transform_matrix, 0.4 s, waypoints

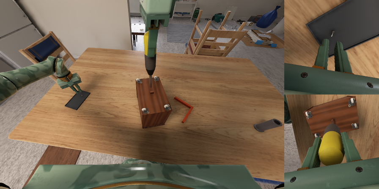R 440 -22 411, -1 1 -100, 99 13 -1, 37. L 561 440 49, -1 -1 -100, -52 86 0, 13. Base. Head 0 54. Camera 157 0 561, 59 0 -81, 0 -100 0
right matrix: -0.133 0.991 -0.007 0.440 0.991 0.133 0.011 -0.022 0.011 -0.006 -1.000 0.411; gripper: 0.037
left matrix: -0.856 -0.516 -0.014 0.561 -0.516 0.856 -0.009 0.440 0.017 0.000 -1.000 0.049; gripper: 0.013
base: 0.000 0.000 0.000
head: 0.000 0.941

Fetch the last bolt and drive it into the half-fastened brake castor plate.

right matrix: -0.133 0.991 -0.008 0.439 0.991 0.133 0.010 -0.023 0.011 -0.006 -1.000 0.412; gripper: 0.000
left matrix: -0.857 -0.515 -0.011 0.561 -0.515 0.857 -0.002 0.441 0.010 0.004 -1.000 0.040; gripper: 0.010
head: 0.000 0.939
